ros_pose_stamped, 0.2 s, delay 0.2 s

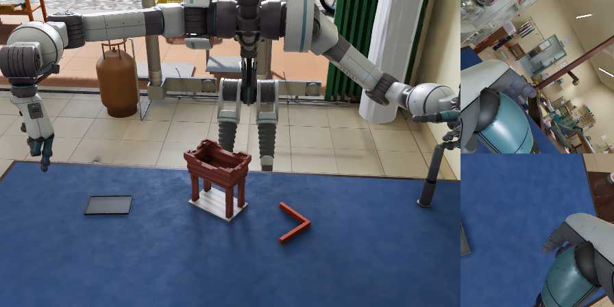R 787 -567 1080, -22 -43 -87, 67 58 -46, 85, tips 21 -14 152, 21 130 153, 9 54 93. L 572 587 1068, 37 -93 1, -93 -37 -3, 119, tips 21 14 152, 30 -130 154, 6 -130 155. Base. Camera 1868 71 1803, -83 -7 -55, -8 100 0
right_pose: {position: {x: 0.7871, y: -0.5675, z: 1.0802}, orientation: {x: -0.384, y: -0.889, z: 0.250, w: 0.017}}
right_gripper: {position: 0.0854}
right_thumb: {thumb_x: 0.0212, thumb_y: -0.0139, thumb_z: 0.1518}
right_index: {index_x: 0.0212, index_y: 0.1295, index_z: 0.1526}
right_middle: {middle_x: 0.0089, middle_y: 0.0543, middle_z: 0.0929}
left_pose: {position: {x: 0.5723, y: 0.5868, z: 1.0682}, orientation: {x: 0.575, y: -0.403, z: 0.594, w: 0.393}}
left_gripper: {position: 0.1190}
left_thumb: {thumb_x: 0.0214, thumb_y: 0.0139, thumb_z: 0.1517}
left_index: {index_x: 0.0298, index_y: -0.1296, index_z: 0.1535}
left_middle: {middle_x: 0.0058, middle_y: -0.1298, middle_z: 0.1547}
base: {forward: 0.0000, left: 0.0000, turn_left: 0.000}

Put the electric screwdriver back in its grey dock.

finished: true
